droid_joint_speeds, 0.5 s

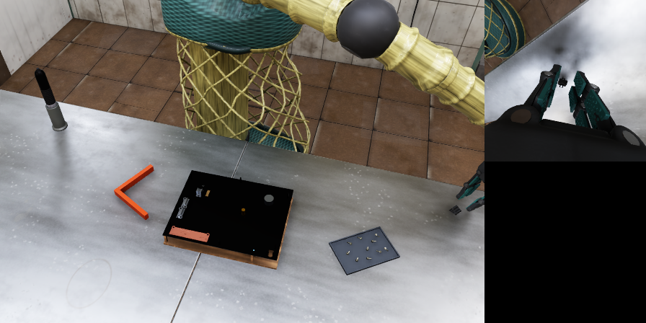R joints 102 28 43 70 -58 -70 -34, 857 -290 818, -24 -5 -97, 85 -49 -18, 27. Torso joints 670. Base. Camera 759 -1252 1762, -37 58 -73, 85 53 0

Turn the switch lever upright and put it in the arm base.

[-0.04, 0.02, 0.03, 0.01, -0.04, 0.01, 0.02, 0.76, 0.006, 0.000, 0.000, 0.000]
